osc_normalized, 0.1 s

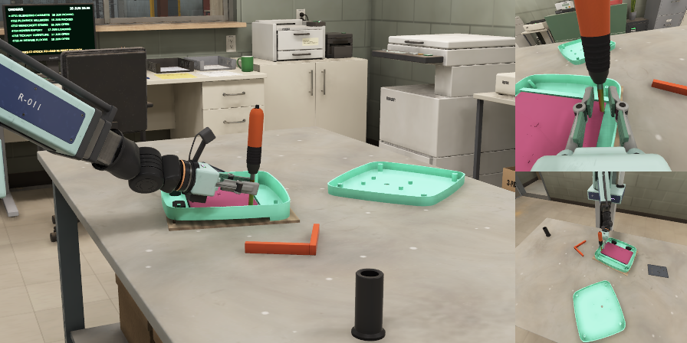R 656 159 78, 97 2 -26, 0 -100 -8, 24. Base. Camera 56 -1239 473, 40 89 -23, 91 -41 -1

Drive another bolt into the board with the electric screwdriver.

[0.000, 0.000, 0.000, 0.002, 0.010, -0.158, 0.50, 0.000, 0.000, 0.000]
